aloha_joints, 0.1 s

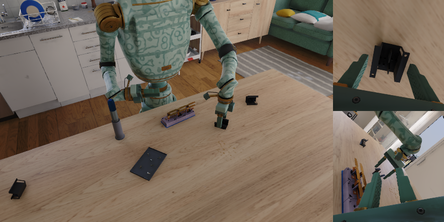R joints -24 5 11 119 124 -85 55, 302 -128 925, 43 90 0, 45 -21 87, 26. L joints 49 15 -54 72 77 -111 -67, 508 119 797, 0 0 -100, -57 82 0, 68. Torso joints 356. Base. Camera 1122 -447 1517, -71 31 -63, 44 90 -5
[0.856, 0.258, -0.950, 1.261, 1.348, -1.932, -1.176, 0.62, -0.420, 0.082, 0.196, 2.085, 2.163, -1.489, 0.966, 0.24, 0.356, 0.000, 0.000, 0.000]

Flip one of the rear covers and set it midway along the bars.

[0.853, 0.257, -0.951, 1.256, 1.339, -1.921, -1.184, 0.62, -0.420, 0.082, 0.196, 2.085, 2.163, -1.489, 0.966, 0.24, 0.356, 0.000, 0.000, 0.000]
